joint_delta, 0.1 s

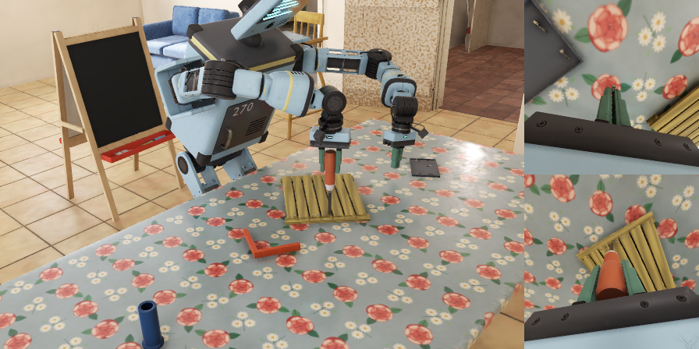R joints 138 22 -116 87 -69 73 117, 556 -118 173, 0 1 -100, -87 -50 -1, 34. L joints 112 50 -99 92 -87 69 29, 542 269 47, 1 -17 -98, -21 -96 17, 3. Torso joints 390. Base. Camera 1413 -1212 810, -66 62 -43, 70 71 -4

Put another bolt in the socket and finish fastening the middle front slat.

R500499499500498498501466 L505472494538505465402503 T498
